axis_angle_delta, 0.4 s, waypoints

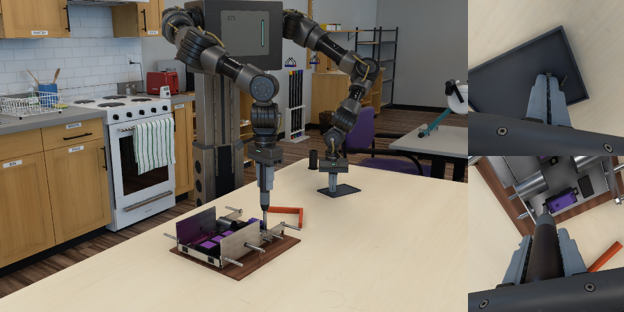R 598 -223 178, 0 1 -100, -99 -10 0, 30. L 387 240 17, 0 0 -100, -61 -79 0, 2. Base. Camera 1646 -928 602, -84 48 -26, 50 87 -2

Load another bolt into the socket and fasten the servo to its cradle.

right position: -0.1 0.0 -0.7; rotation: 0.14 0.99 0.01 0.1; gripper: 0.0
left position: 0.7 -2.1 4.5; rotation: -0.78 -0.33 -0.54 5.3; gripper: 0.0
base: 0.0 0.0 0.0
